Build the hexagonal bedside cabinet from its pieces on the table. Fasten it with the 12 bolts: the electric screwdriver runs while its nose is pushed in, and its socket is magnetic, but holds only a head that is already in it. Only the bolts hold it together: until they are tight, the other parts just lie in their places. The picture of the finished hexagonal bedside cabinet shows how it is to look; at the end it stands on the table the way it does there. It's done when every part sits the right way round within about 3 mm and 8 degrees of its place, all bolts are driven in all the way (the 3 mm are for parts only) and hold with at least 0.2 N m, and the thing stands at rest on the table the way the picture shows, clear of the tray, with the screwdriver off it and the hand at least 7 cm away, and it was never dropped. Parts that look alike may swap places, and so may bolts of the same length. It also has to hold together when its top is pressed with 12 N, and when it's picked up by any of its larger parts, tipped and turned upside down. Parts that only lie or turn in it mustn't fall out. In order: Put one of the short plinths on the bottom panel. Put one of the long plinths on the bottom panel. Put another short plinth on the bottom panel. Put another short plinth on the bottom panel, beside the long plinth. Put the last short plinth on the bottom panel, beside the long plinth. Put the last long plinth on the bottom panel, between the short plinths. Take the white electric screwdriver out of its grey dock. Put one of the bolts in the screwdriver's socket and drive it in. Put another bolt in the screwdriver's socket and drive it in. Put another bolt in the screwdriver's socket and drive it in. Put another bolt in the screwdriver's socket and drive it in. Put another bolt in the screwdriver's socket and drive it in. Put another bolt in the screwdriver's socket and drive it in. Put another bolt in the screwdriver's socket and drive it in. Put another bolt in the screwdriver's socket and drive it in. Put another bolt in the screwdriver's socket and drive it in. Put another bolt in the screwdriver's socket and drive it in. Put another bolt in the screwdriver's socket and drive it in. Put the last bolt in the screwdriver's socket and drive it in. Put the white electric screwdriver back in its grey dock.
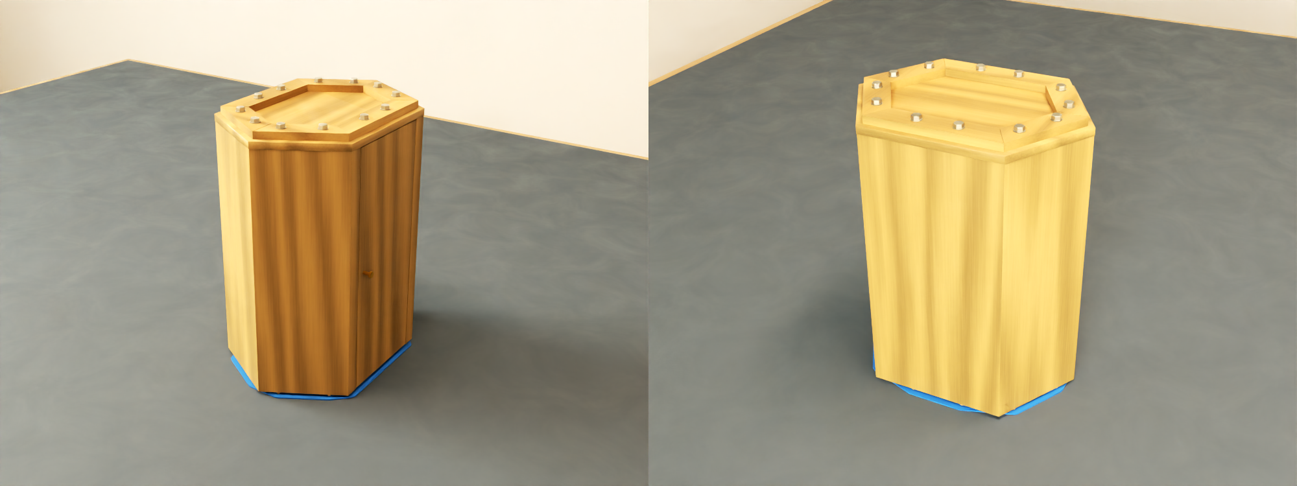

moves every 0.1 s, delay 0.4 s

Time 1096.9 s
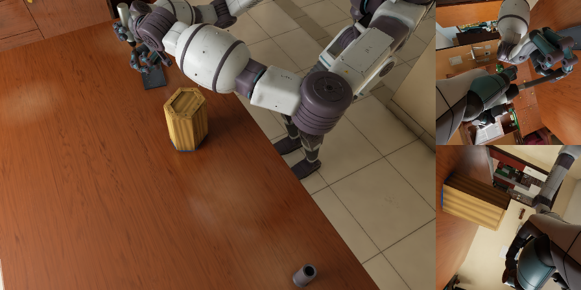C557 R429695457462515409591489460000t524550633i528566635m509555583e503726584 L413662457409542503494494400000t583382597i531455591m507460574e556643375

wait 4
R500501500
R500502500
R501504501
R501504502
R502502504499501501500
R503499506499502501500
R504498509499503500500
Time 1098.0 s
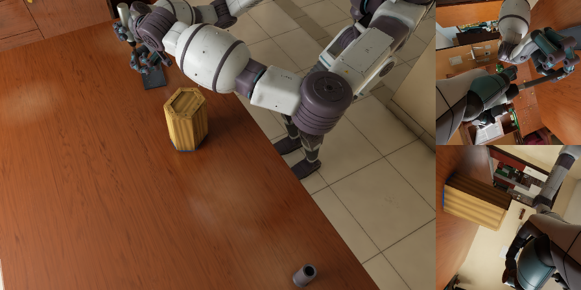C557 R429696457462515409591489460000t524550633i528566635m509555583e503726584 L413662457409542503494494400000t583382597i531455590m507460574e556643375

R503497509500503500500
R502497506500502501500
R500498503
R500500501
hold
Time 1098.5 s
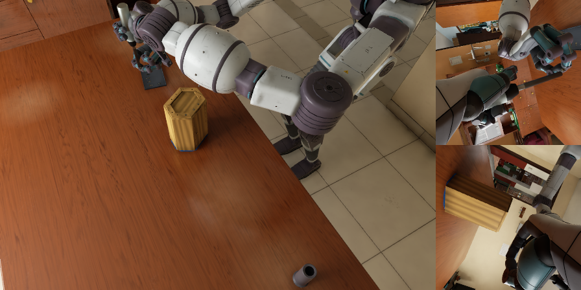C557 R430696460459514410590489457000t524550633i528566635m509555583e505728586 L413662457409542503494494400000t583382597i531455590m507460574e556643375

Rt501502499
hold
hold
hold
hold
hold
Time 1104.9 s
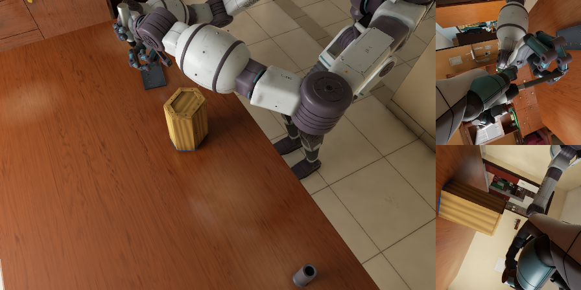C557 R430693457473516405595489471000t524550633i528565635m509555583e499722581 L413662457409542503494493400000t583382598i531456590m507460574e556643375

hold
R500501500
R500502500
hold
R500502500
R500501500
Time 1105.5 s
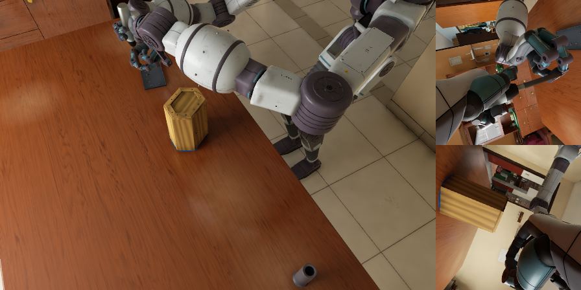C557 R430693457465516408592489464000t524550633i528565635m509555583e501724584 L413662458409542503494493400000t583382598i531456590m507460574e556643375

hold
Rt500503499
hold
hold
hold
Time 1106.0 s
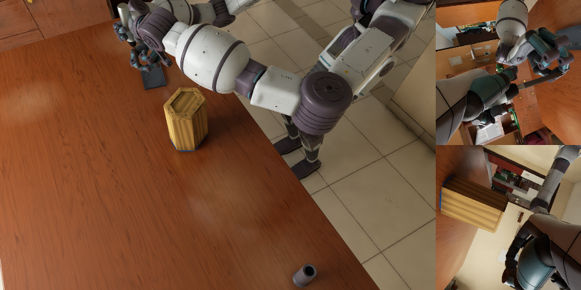C557 R430694457466516408592489464000t524550633i528565635m509555583e501724584 L413662458409541503494493400000t583382598i531456590m507460574e556643375

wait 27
Rt500502499i500498499
Rt500501500i500499500
Rt500499500i500501500
hold
Rt500498500i500501500
R500500500i500502500
Rt500496500i499504500
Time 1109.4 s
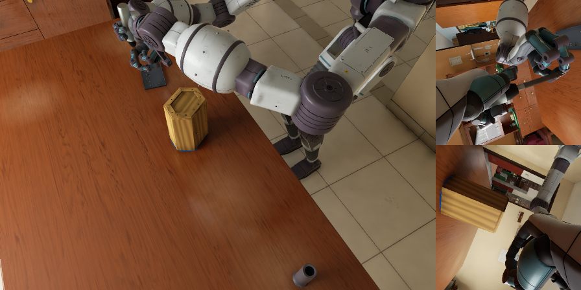C557 R430694457466516407592489464000t524550633i528565635m509555583e501724584 L413662458409542503494493400000t584382598i531456590m507460574e556643375

Rt500495500i499507500m500500503
Ri499505500m500499506
Rm500500507
Rm500500506
R500500500m500500503
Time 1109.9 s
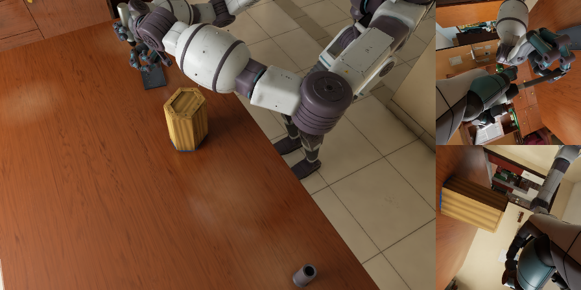C557 R430694457466516408592489464000t524548633i528568635m509555583e501724584 L413662458409542503494494400000t584382598i531456590m507460574e556643375

Rm500500502
R501499502 L501498500
R502499505t501500500 L501496500
R503498508 L501493500
R504498509502500499500 L502491498
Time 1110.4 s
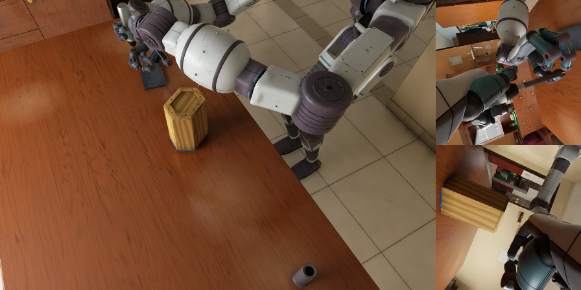C557 R430694457466516408592489464000t523544633i527573635m509554592e501724584 L413662458409542503494494400000t584382598i531456590m507460574e556643375

R505497510504501496500 L506491494
R506497510507501494500 L510491489
R507498509510501491500 L516493481
R507498507513501490500 L521495474499500499500e523498482
R507500504514502488500 L526499467
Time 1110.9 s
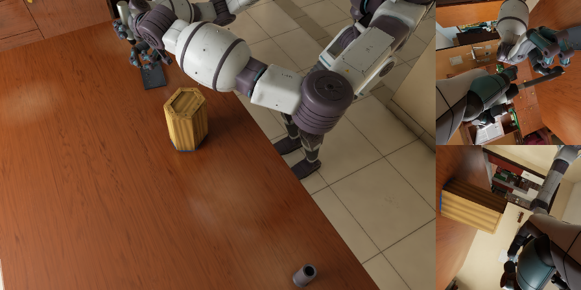C557 R430694460466517408592489463000t524543633i527573635m509554592e501724586 L414660457409542503494494400000t584382598i531456590m507460574e557642375

R508500502514503488500e487478511 L529501463
R508501501515504488500 L531502460500500500500
R507503499515505488500 L532504459
R507505497514506488500 L532508460
R507503496513507488500 L530510462499501499500
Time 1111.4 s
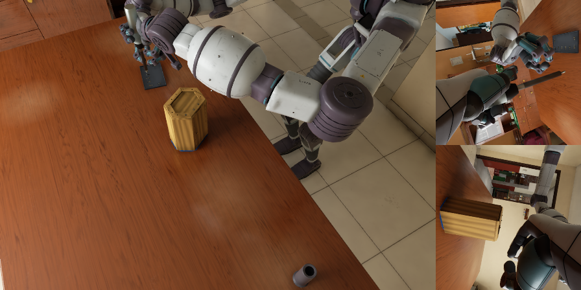C557 R434694464467539414589482458000t524543633i527573635m509554592e497717593 L422657447409542502494493400000t584382598i531456590m507460574e567641367

R507503496513508489500 L527512467
R507505496513509489500 L524515473
R507505495513510489500 L518516479
R507505495512511490500 L513516485
R507505494512512490500 L507514492
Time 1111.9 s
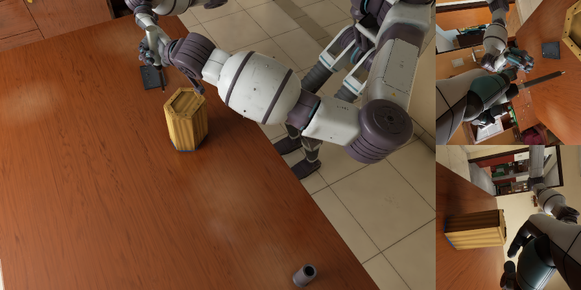C557 R438697464471566430579476444000t524543633i527573635m509554592e491708596 L438660426409541502494492400000t584382598i531456590m507460574e587647356

R506506494511512490500 L503511496
R506505494510513491500 L501507499
R506505495510514492500 L501505499
R506505494509515492500
R506505494508515492500
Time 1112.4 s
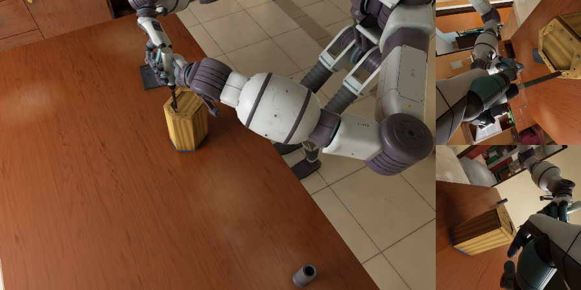C557 R441700463474584453563478425000t524543633i527573635m509554593e487701595 L447668416409541502494492401000t584382598i531456590m507460574e598653352

R506505493508516492500e494493494
R505506493507516493500 Le500496499
R504506494506517493500
R505507495506517493500 L500499500
R505505495505518494500 L500499500500500500500
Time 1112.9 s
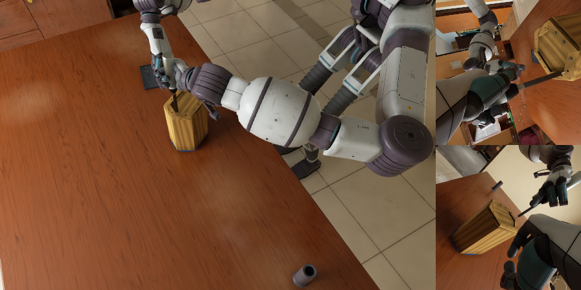C557 R444704461479594475538484409000t524543633i527573635m509554593e484698591 L447670416409541502494492401000t584382598i531456590m507460574e598654352

R505506494504518495500
R504507495504518495500
R504506495503518495500
R504506495502518496500
R504506495501519496500
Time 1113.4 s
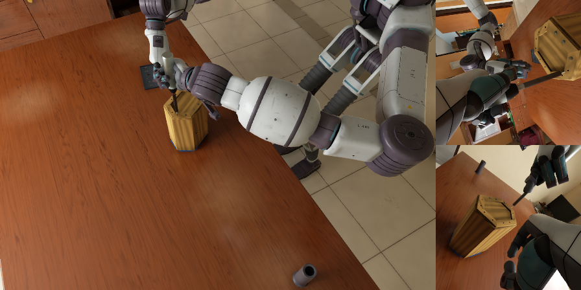C557 R447707458487599492507492401000t524543633i527573635m509554593e482697588 L447670416409541502494492401000t584382598i531456590m507460574e598653352

R503507496501519496500
R504507496501518496500
R504506497500516497500
R502505497500514498500
R500504499500510499500
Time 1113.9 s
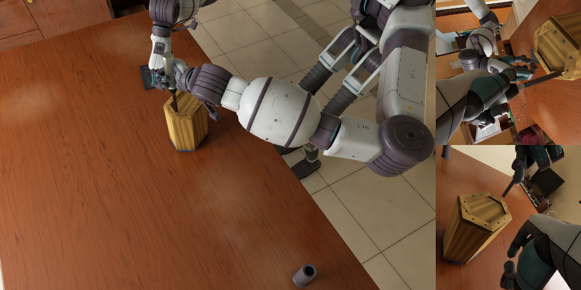C557 R449711456494600500474498403000t524543633i527573635m509554593e482699584 L447670416409541502494492401000t584382598i531456590m507460574e598654352

R500503499500507500500
hold
hold
hold
hold
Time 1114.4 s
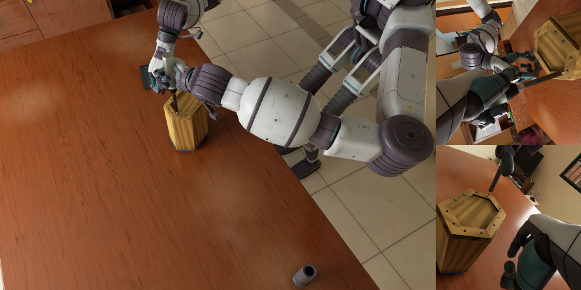C557 R451714454500600501449501414000t524543633i527573635m509554593e483703581 L447670416409541502494492401000t584382598i531456590m507460574e598654352

hold
hold
hold
hold
hold
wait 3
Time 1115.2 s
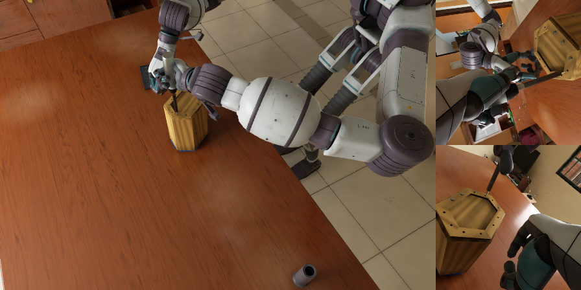C557 R451714454500600501447501415000t524543633i527573635m509554593e484703580 L447670416409541502494492401000t584382598i531456590m507460574e598654352

hold
hold
hold
hold
hold
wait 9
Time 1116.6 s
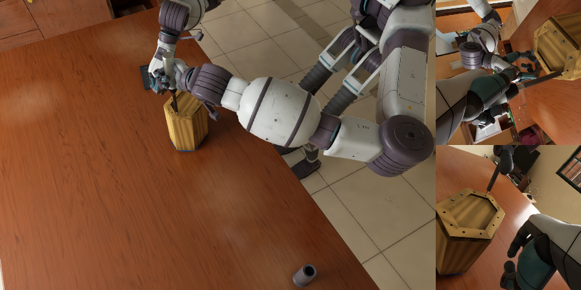C557 R451714454500600501447501415000t524543633i527573635m509554593e484703581 L447670416409541502494492401000t584382598i531456590m507460574e598654352

hold
hold
hold
hold
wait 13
Rt500502500i500499501
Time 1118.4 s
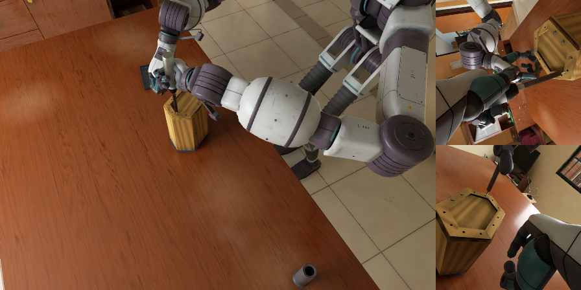C557 R451714454500600501447501415000t524543633i527573635m509554593e484703580 L447670416409541502494492401000t584382598i531456590m507460574e598654352

R499500502500502500500t500501500i500499500
R498502504499505500500t500503499i500498499m500500498 L501501500
R496503508499509500500t500505498i501496498m500499496 L501502499
R495505511500513500500e504501507 L501502499
R493507514501516500500i500497499m500500496
R492508516500518500500t500497502i500501502m499501504 L501500500
R492509518500519501500m500500503
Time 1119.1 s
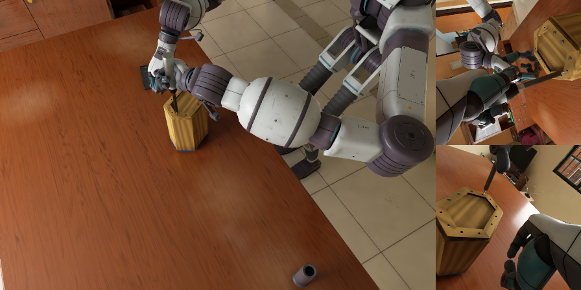C557 R450715455500600500443500418000t524546633i527572635m509554591e484703581 L447671416409541502494492401000t584382598i531456590m507460574e599654352

R492507518500520501500m500500503
R492507517501520501500m500500502 L500499501
R492508517501520500500 L500500500
R491509517501519500500
R490508517501519501500 L500500499
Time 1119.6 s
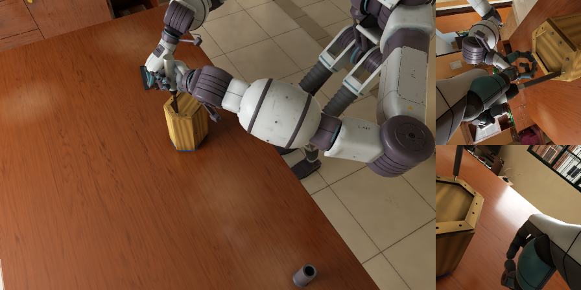C557 R446718463500600500421500439000t524546633i528570635m509554591e487706585 L448672416409541502494492401000t584382598i531456590m507460574e599654352

R491508517501520501500e502504499 L500500500
R492509517501520501500
R492509517501520501500
R492508517501520500500
R491507517501520500500
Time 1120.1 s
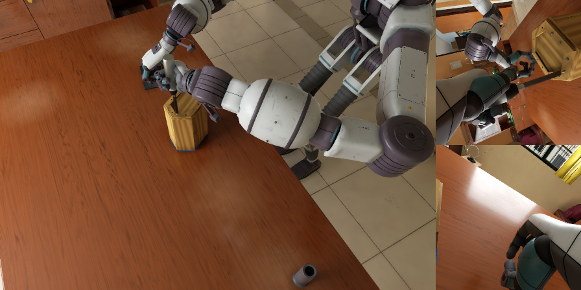C557 R441722472500600500405500470000t524546634i528570636m509554593e489709586 L447672416409541502494492401000t584382598i531456589m507460574e599654352

R491508516501519500500
R492509516501519501500
R492509517501520501500e502504494 L500499501
R492509517501520500500
R492510516501520500500e499501494 L499499500
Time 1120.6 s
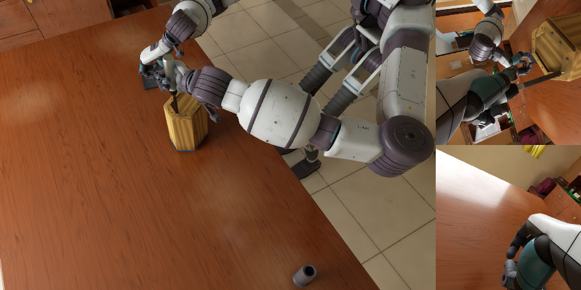C557 R437727481500600500400500505000t524546634i528570636m509554593e491712585 L447672416409541502494492401000t584382598i531456589m507460574e599654352

R492510515501519500500e485479505 L499500499
R491509516501519500500e470452517 L500500499
R490507518501520500500e466439520 L502500500
R491508519500520500500e472444514 L503500501
R491507518500520500500e478452507 L501500502i501500494
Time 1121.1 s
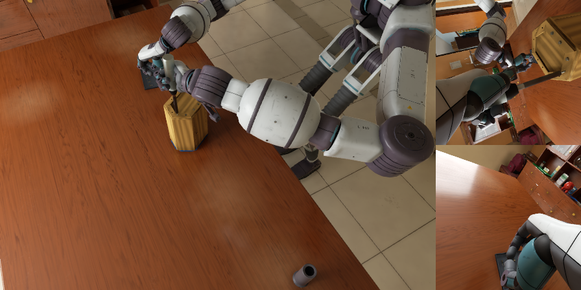C557 R433732489500600501408499539000t524546634i528570636m509554593e493715582 L447672416409541502494492401000t584382598i531456589m507460574e599654352

R491508517500520499500e483460503
R491509518500520499500e486466500 L499500501
R492510517500519499500e489473498 L499500499
R492511516500519499500e492479496
R492511514500518500500e494485494 L500500499
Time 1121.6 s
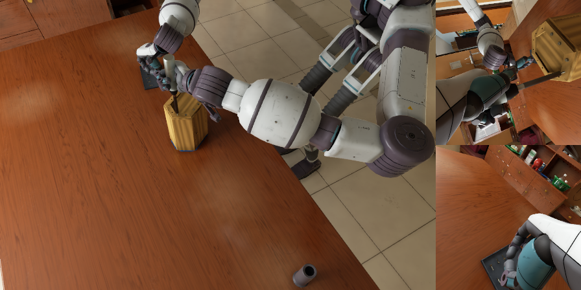C557 R428736498498600502427497569000t524546634i528570636m509554593e479690589 L448672416409541502494491401000t584382598i531456589m507460574e599654352

R494512511500516500500e496491494 L501500500
R497512508500512500500e497496494
R498509504500508500500
R499506502501504500500e497496496
hold
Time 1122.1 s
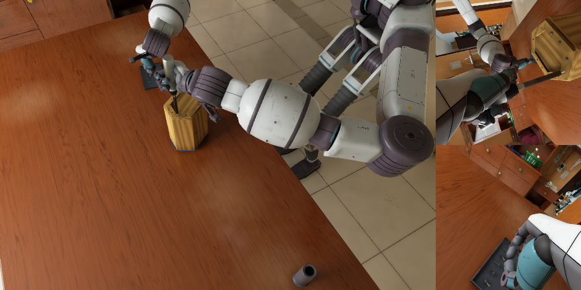C557 R424742506499600502454498589000t524546634i528570636m509554593e474677588 L447673416409541502494491401000t584382597i531456589m507460574e599654352

hold
R500500500
hold
hold
hold
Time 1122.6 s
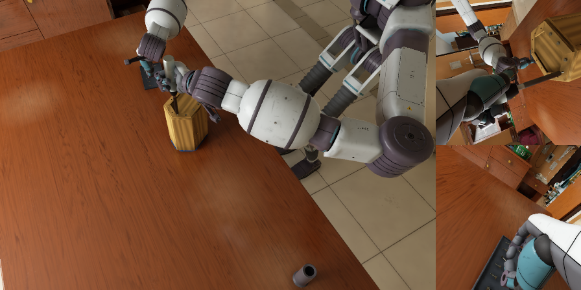C557 R423746508499600503464497593000t524546634i528570636m509554593e473675586 L447673416409541502494492401000t584382597i531456589m507460574e599655352

hold
hold
hold
hold
hold
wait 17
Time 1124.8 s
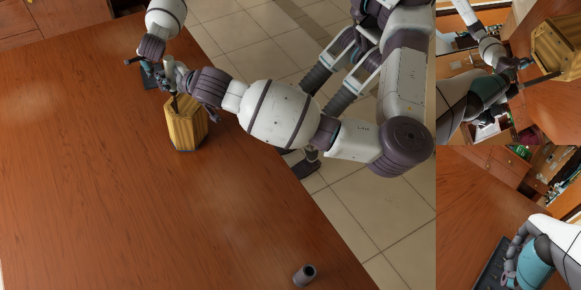C557 R423746508500600503464497593000t524546634i528570636m509554593e473675586 L448673416409541502494491401000t584382597i531456589m507460574e599655352

hold
hold
hold
hold
hold
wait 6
